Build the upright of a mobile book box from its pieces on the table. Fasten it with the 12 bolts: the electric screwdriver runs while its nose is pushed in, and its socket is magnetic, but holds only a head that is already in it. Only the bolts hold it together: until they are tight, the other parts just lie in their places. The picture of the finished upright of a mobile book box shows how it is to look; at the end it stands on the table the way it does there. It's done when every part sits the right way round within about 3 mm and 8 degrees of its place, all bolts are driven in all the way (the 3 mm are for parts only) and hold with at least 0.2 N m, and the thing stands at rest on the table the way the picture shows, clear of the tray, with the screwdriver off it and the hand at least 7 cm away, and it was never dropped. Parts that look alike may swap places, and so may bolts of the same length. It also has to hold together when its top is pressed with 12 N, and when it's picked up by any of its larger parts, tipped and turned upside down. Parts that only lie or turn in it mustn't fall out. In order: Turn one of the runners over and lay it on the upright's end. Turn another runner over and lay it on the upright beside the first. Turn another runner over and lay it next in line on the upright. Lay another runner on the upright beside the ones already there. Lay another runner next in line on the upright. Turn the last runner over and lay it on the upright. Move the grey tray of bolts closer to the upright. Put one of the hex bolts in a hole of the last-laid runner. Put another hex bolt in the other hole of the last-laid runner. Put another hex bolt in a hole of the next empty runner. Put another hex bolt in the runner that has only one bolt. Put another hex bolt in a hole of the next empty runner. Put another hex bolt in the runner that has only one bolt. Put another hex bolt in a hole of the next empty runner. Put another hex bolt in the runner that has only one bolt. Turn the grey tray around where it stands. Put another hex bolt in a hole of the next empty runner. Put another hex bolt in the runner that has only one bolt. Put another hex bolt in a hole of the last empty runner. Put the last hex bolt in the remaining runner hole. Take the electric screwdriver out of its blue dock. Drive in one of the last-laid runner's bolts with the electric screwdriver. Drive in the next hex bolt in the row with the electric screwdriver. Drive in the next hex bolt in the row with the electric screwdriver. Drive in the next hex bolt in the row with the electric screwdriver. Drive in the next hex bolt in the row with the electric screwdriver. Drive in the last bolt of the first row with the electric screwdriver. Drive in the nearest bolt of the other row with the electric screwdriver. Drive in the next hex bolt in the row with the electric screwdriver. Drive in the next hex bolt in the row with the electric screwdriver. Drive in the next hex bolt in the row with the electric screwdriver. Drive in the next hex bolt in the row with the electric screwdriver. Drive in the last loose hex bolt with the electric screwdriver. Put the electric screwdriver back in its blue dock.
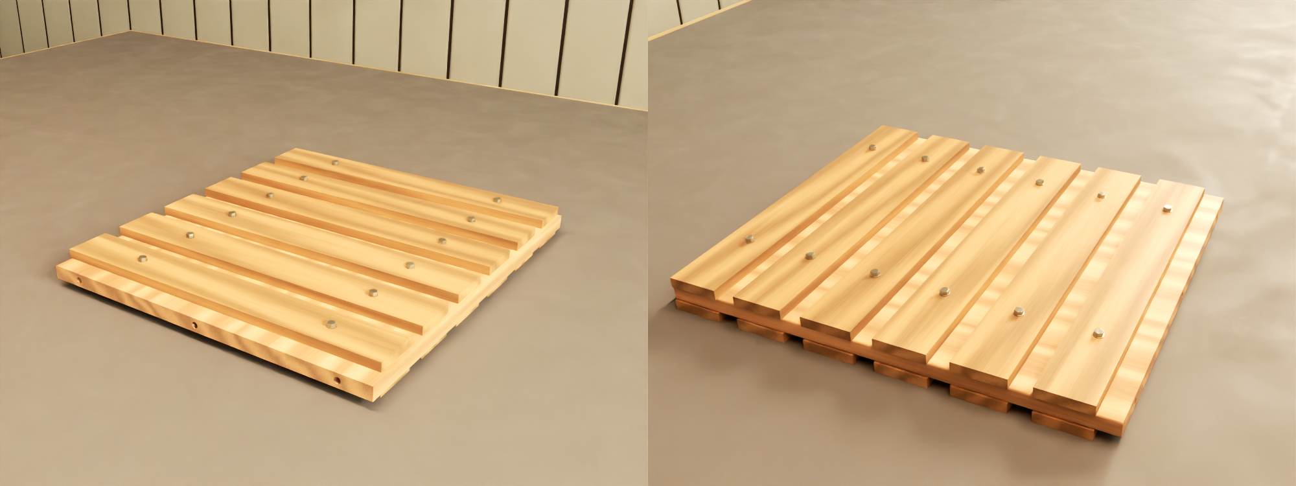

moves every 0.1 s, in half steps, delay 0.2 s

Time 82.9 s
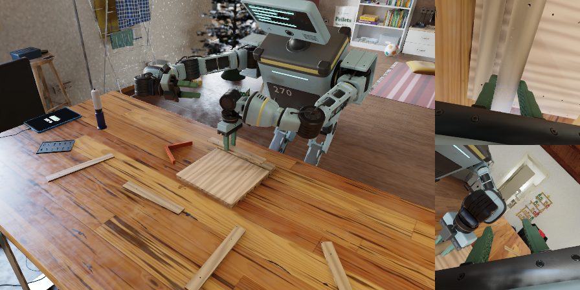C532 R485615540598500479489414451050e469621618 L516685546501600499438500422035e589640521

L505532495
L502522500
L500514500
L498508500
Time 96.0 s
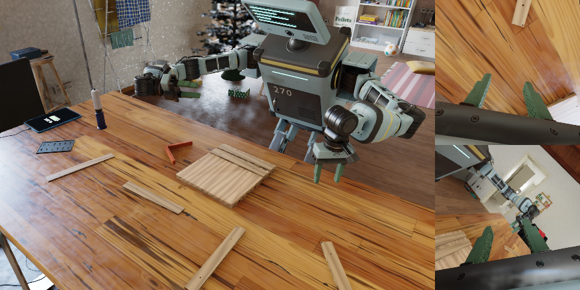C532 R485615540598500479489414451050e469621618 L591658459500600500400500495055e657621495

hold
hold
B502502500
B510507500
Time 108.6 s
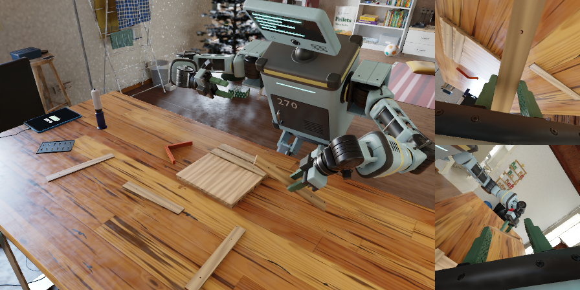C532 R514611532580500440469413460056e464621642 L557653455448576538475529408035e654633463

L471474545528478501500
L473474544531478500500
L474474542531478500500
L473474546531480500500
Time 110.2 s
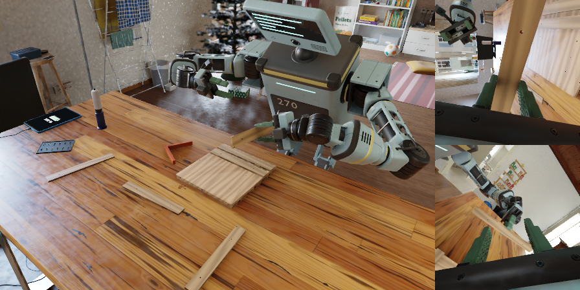C532 R514612532580500440469413460056e464621642 L534630495425534556521593471035e647639464

L473472544535492496500
L473472544536492494500
L475472544536494494500
L475472544536496494500
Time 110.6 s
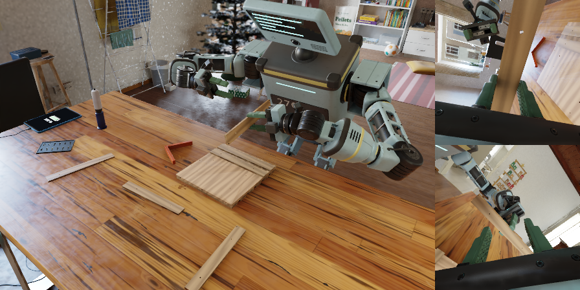C532 R514612532580500440469413460056e464621642 L528625505422521559525597499035e642640464

L476472542536496494500
L478474543534498494500
L481476537529498495500
L484482530525498497500
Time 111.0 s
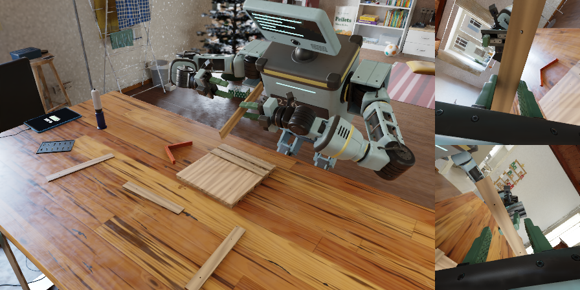C532 R514612532580500440469413460056e464621642 L522619514421509560529592525035e636640465

L490488519516500499500
hold
hold
L500500500
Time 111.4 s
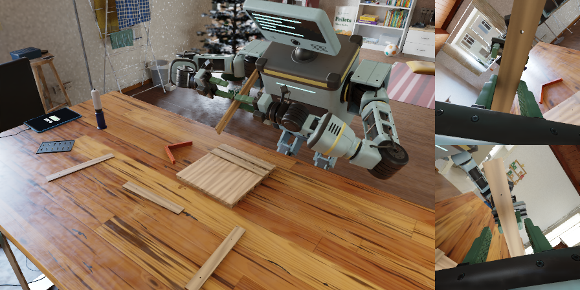C532 R514612532580500440469413460056e464621642 L520615520420501561531586540035e633640465

hold
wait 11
R507500495
R523498484
R535498476e493498470
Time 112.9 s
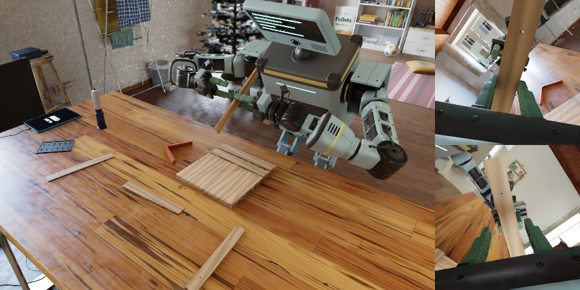C532 R514612532580500440469413460056e464621641 L519615520420501561531586539035e633640465

R535500474498500498500
R531500477
R524500482
R516498489
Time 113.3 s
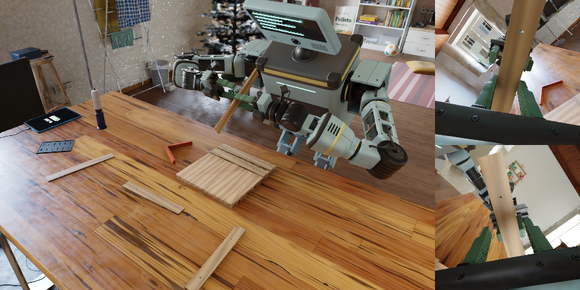C532 R522611526580498440469413461056e462622635 L519615520420501561531586540035e633640465

R510500492
R505500495
hold
hold
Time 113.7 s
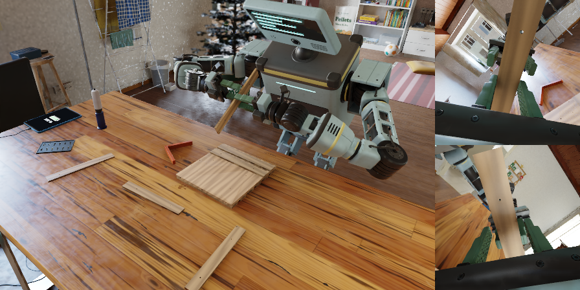C532 R524611525580498440469414461056e462622632 L520615520420501561531586540035e633640465

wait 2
R500500500500500500460
R500500500500500500460
R500500500500500500460
R500500500500500500460
hold
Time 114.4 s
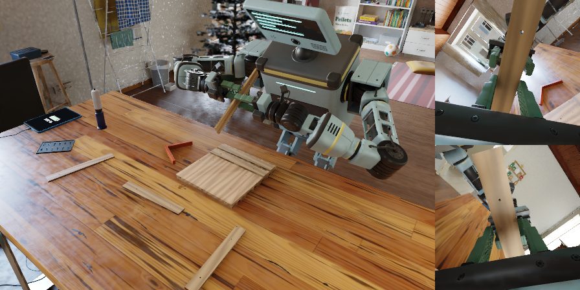C532 R524611525580498440469413461036e462622632 L520615520420501561531586540035e633640465

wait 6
L500500500500500500515
hold
hold
hold
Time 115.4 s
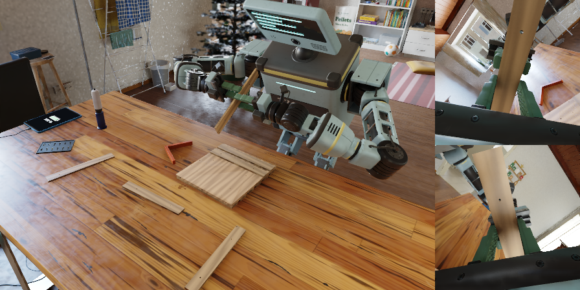C532 R524611525580498440469413461035e462622632 L519615520420501560531586540042e633640465

hold
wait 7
R493500507 L512500490
R481500515 L531500475
R474500520 L552500461
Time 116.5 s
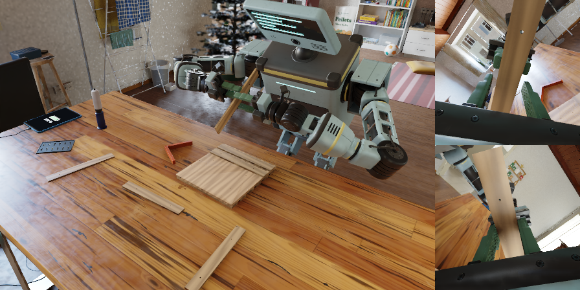C532 R523611525580498440469414461035e462622633 L520615519420501561531586540050e634641465

R474500520 L569500448
R481500515 L568500450
L552500461500500500500
L531500475
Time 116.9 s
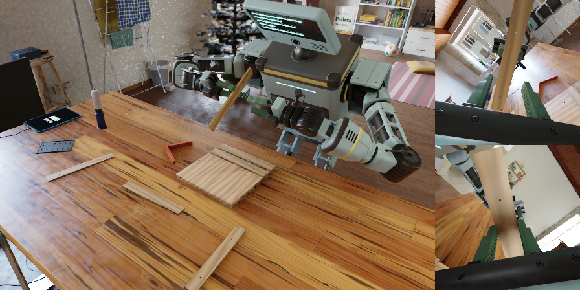C532 R518611529580498440469413461035e463622638 L534615509420501560531586540050e648644465

L512500490
hold
hold
hold
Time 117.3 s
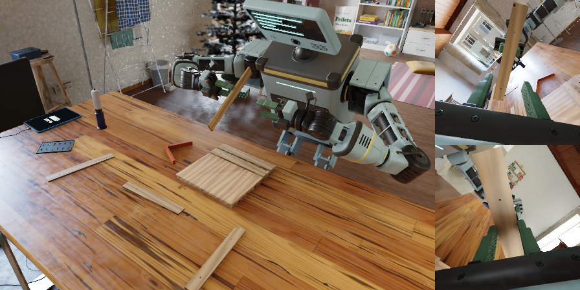C532 R518611529580498440469413461035e463622638 L538615506420501560531586540050e652645466

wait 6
R500506498504500501500 L505502497496500497500
R503516496511500504500e498486498 L516506491492500490500
R505526495519500508500 L528512483487500481500
R507536495527500509500 L539518475482500474500
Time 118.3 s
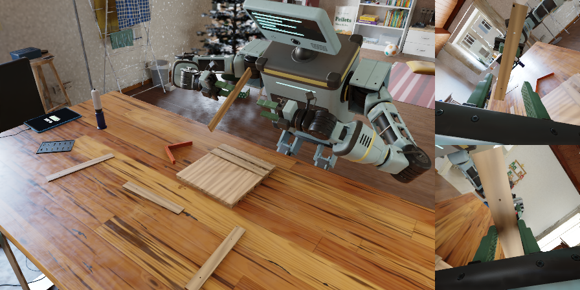C532 R518614529580503440470415456035e463621638 L540616505420507560535586536050e654643465

R507544493533502510500 L544522472479500472500
R507548493534504513500 L544522470477500471500
R507548493534504513500 L546522470477500469500
R507548493534506513500 L549520468477500469500
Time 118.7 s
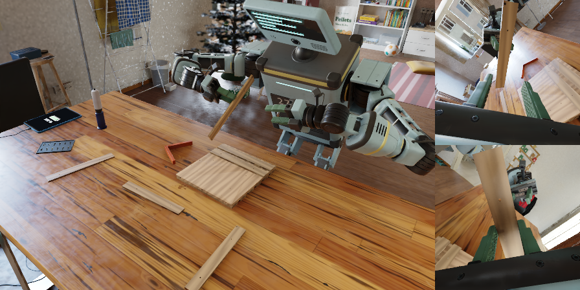C532 R520622528578521441475424440035e462617635 L548620499424529558551583525050e662633464

R507546493534508513500 L547520468477500469500
R507546495534508513500e499466475 L547520468475502469500
R507546495532508514500 L548520470477502469500
R505546493532510514500 L551520469477500469500
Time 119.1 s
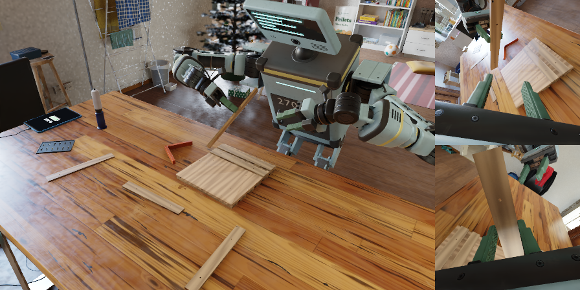C532 R521632526572543446478440423035e462611630 L558624493434555550569572511050e666623464

R507548495532512514500 L551522469477500469500
R505544495532512514500e503462464 L551518467475500469500
R505544495532512514500 L551518467477500469500
R505544495530514516500 L551516467477500469500
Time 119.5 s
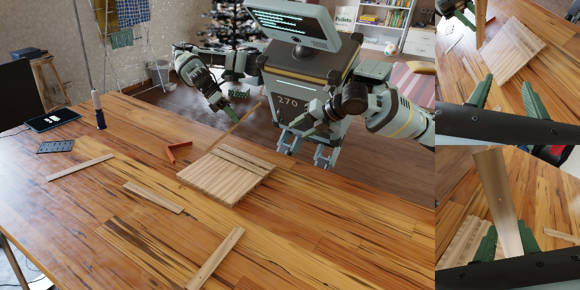C532 R523643525563562453477458412035e462604623 L570629486449577539583555500050e669617464

R505544495530516516500 L551514467477500469500
R505544497530516516500 L551516469477500469500
R503542496527516517500e516458448 L551516467477502469500
R505542495527516517500 L551514467475502469500
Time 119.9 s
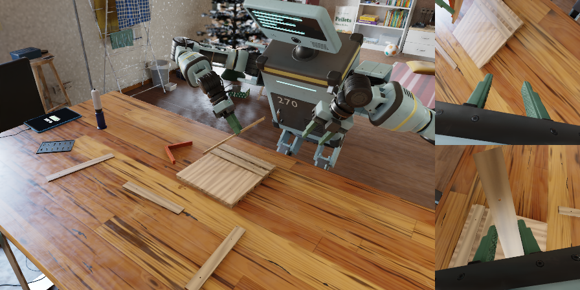C532 R524652524550578463470475408035e463597613 L581632478468592525594534493050e669613464

R505542495527518517500 L551514467475500469500
R503542496525518519500 L549512466477500471500
R501542496525518521500 L542510471480500474500e502484502
R501542496525520521500e526484438 L533508478485500481500
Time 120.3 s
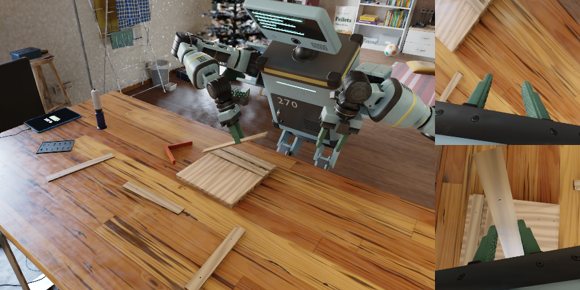C532 R525662523534590475461489409035e468589600 L592635471490599508599511488050e669611464

R503542496523520521500 L521506488492500488500e504486503
R504546501523520521500e530500438 L509504496497500493500
R503532493518520522500 Le502486502
R504542499521520520500e540498436
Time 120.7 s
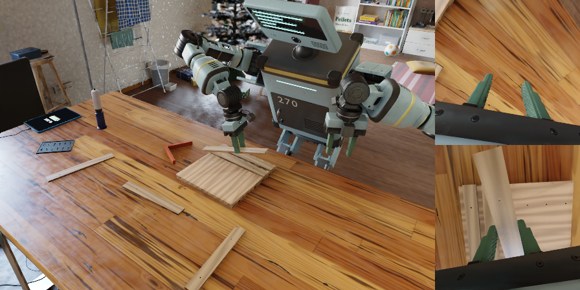C532 R525670522517598487449497414035e474585586 L597636468500600500599500487050e669608465

R501526492515516519500 Le504490503
R502530502514512515500e530506459
R501510496506508511500 Le504492501
hold
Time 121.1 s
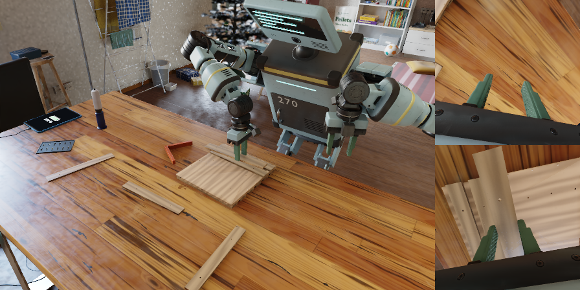C532 R525677521502600498438499421035e482583574 L597636468500600500599500487050e669608465

hold
hold
hold
hold
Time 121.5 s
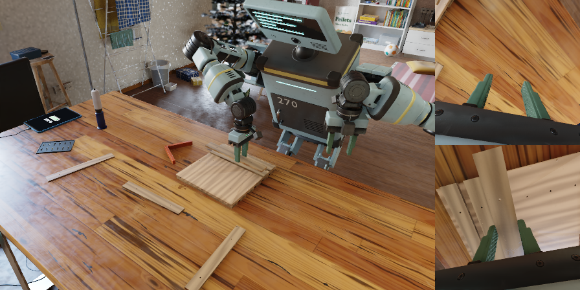C532 R526679521500600500437500422035e483584573 L597636468500600501599500487050e669608465

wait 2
R498506502
R492526509
R485546514500500498500
R483554513e479542504
R486552512e474552507
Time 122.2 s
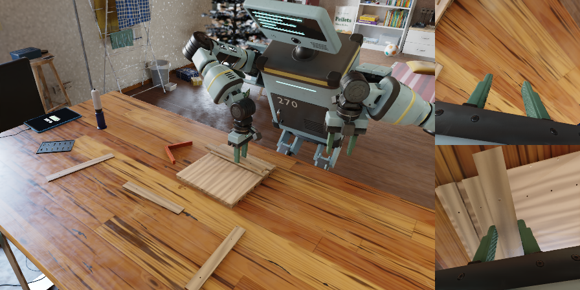C532 R525683523500600500437500422035e482587572 L597636468500600501599500487050e669608465

R492540509 L500500500
R495528503
R498518500
R500512500
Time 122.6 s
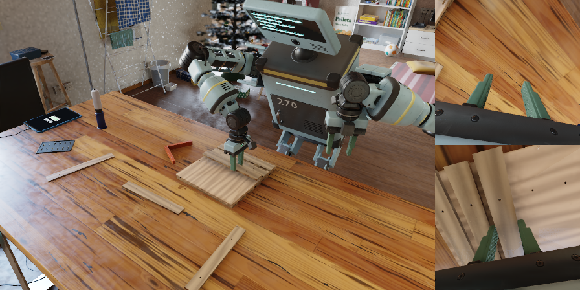C532 R522692525501600500437500422035e479595573 L597636468500600501599500487050e669608465

R500508500
R500506500
R498504498
hold
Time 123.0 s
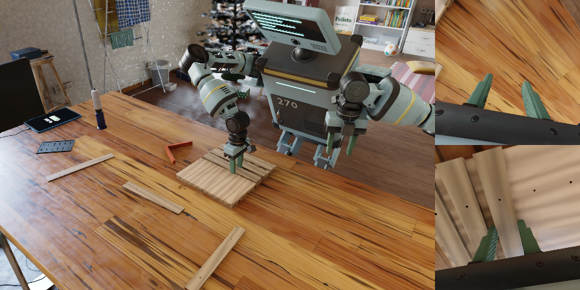C532 R522695525501600500437500422035e479596572 L597636468500600501599500487050e669608465

R500504500
R502504502
R504504503500500498500
R503504505
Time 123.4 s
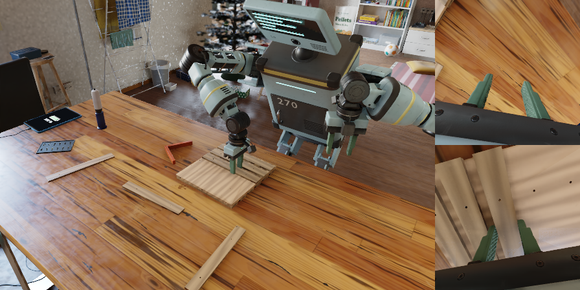C532 R522695525500600499437500422035e479596572 L597636468500600501599500487050e669608465

R502504502
R500504500
hold
R500506500
hold
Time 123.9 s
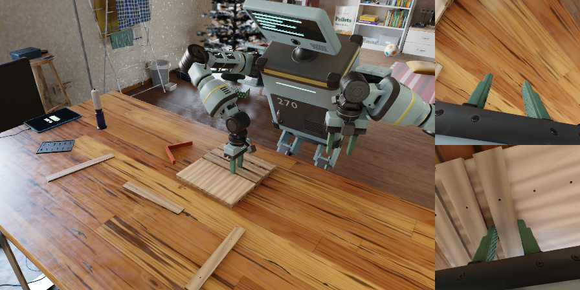C532 R522695525501600500437500422035e479597572 L597636468500600501599500487050e669608465

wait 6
R500506500500500500514
R500506500500500500506
hold
hold
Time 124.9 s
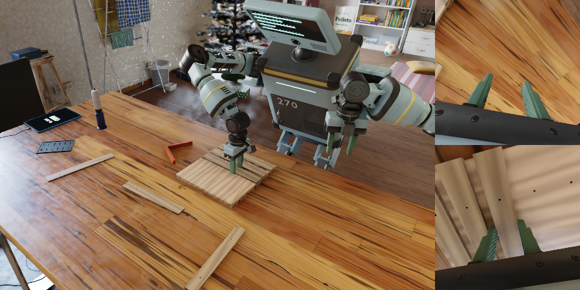C532 R522696525501600499437500422046e479597572 L597636468500600501599500487050e669608465

hold
hold
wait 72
R500490500
R500468500
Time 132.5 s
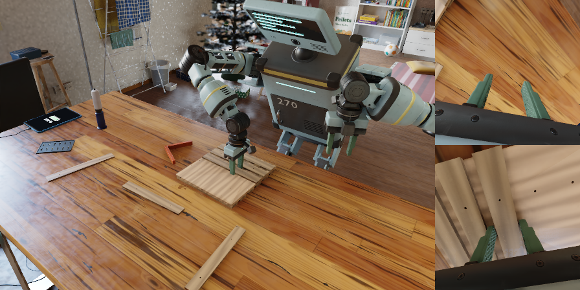C532 R522696525501600500437500422041e479597572 L597636468500600501599500487050e669608465

R495444493500500500515
R486428479
R473424462500498500500
R460434444500494500500e506480503
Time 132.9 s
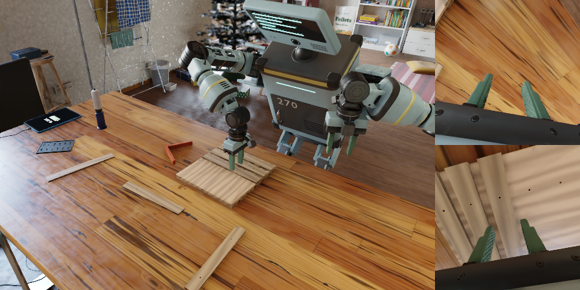C532 R520685523501600499437500422056e478592575 L597636468500600501599500487050e669608465

R452446430500492500500
R449454423500494500500
R449456425502494500500
R447454425502494500500
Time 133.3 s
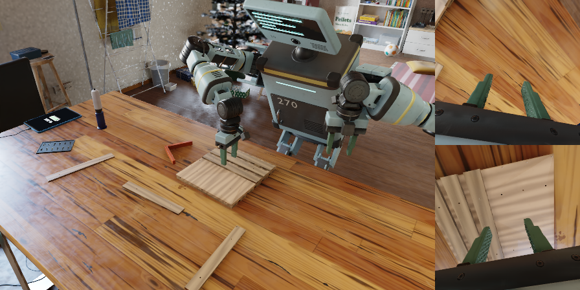C532 R511672509501600500440500420056e480590574 L597636468500600501599500487050e669608465

R447454425500494502500
R449456427
R455462437498496502500e532506461
R465472451500496500500
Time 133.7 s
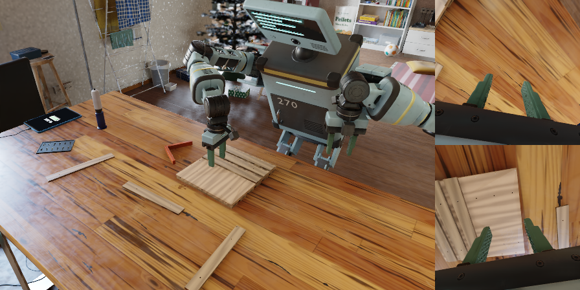C532 R499662492501600501444501417056e485592567 L597636468500600501599500487050e669608465

R475480469
R488490486
R496500497498500502500
hold
